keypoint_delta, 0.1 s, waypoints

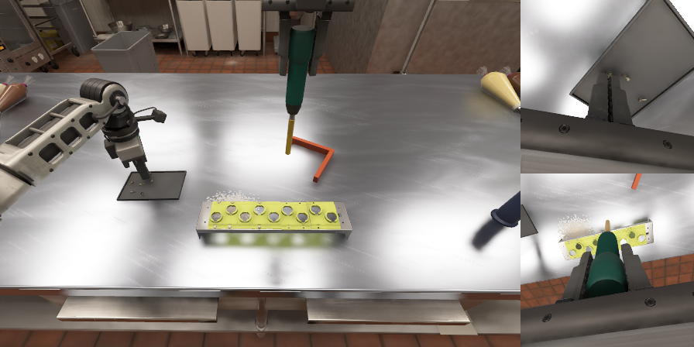R 58 131 363, -1 100 2, 100 1 0, 34. L -297 417 419, 1 100 0, 48 0 -88, 2. Base. Head 0 45. Camera 440, 0 71 71, 100 0 0

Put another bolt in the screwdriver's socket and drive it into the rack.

R499492501511501497492500497 L543478478616464498623472509 B501500500 E499496
